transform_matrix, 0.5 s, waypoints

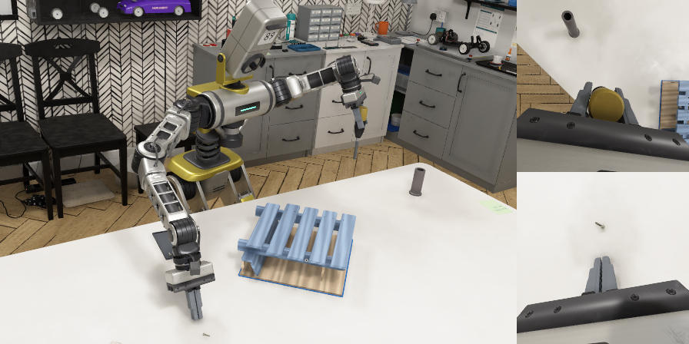R 548 -590 15, 41 -10 -91, -23 -97 0, 1. L 394 285 284, 39 15 -91, 34 -94 -1, 36. Base. Camera 1391 -1341 944, -61 67 -42, 72 69 7
right matrix: 0.885 -0.227 0.406 0.548 -0.205 -0.974 -0.098 -0.590 0.418 0.004 -0.909 0.015; gripper: 0.001
left matrix: 0.855 0.340 0.391 0.394 0.306 -0.940 0.148 0.285 0.418 -0.007 -0.909 0.284; gripper: 0.036
base: 0.000 0.000 0.000

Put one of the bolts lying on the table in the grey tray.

right matrix: 0.884 -0.244 0.399 0.545 -0.223 -0.970 -0.099 -0.589 0.411 -0.001 -0.912 0.031; gripper: 0.000
left matrix: 0.855 0.340 0.391 0.393 0.306 -0.940 0.148 0.285 0.418 -0.007 -0.908 0.286; gripper: 0.026
